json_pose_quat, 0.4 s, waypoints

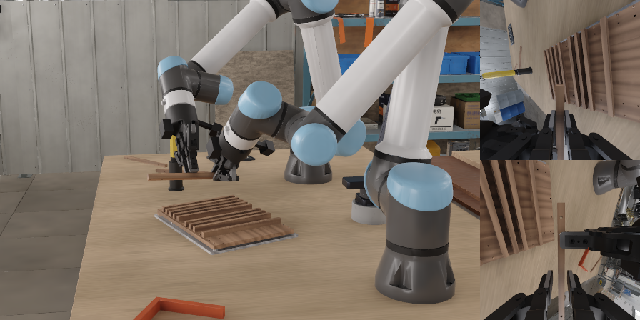R 463 70 176, -10 68 -73, -23 69 68, 22. L 400 94 167, 22 -70 -68, -10 67 -73, 11. Camera 569 1569 539, -14 -96 -23, -99 15 0
{"right": {"position": [0.463, 0.070, 0.176], "rotation": [0.002, 0.125, -0.921, -0.370], "gripper": 0.022}, "left": {"position": [0.400, 0.094, 0.167], "rotation": [0.082, -0.092, 0.911, -0.393], "gripper": 0.011}}

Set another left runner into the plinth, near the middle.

{"right": {"position": [0.463, 0.072, 0.176], "rotation": [0.002, 0.125, -0.920, -0.371]}, "left": {"gripper": 0.000}}
